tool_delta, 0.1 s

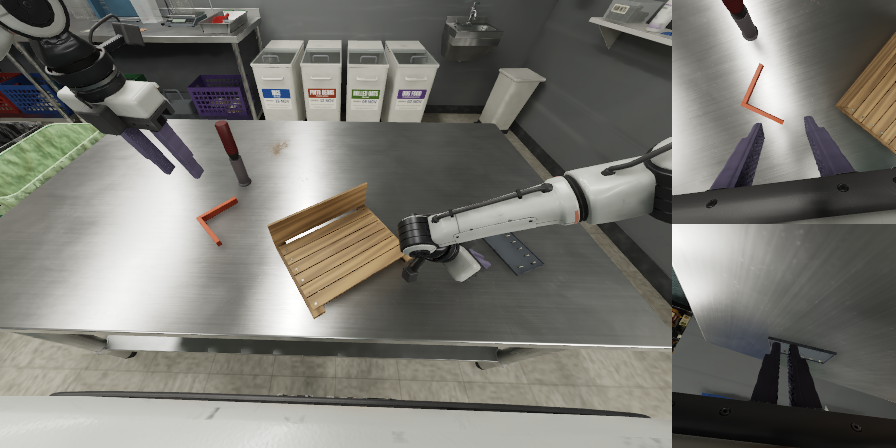R 349 477 270, 79 59 14, -26 12 96, 11. L -316 284 377, 5 98 20, 98 -1 -20, 56. Base. Head 2 51. Camera 539, 0 78 63, 100 0 0

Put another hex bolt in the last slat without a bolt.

R483493540501486500500 L500500500 B500500500 E500500
